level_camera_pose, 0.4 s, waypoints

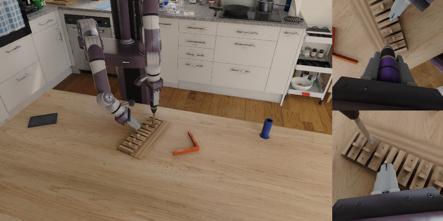R -152 826 1017, 61 79 6, 11 0 -99, 2. L -64 696 1061, -1 100 -1, -47 0 88, 36. Base. Camera 876, 0 58 81, 100 0 0
R462707504561579506511500401002 L484674515499600499453500588036 B500500500

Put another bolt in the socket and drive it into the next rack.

R463711504562579505510499401000 L484675515500600499453500588026
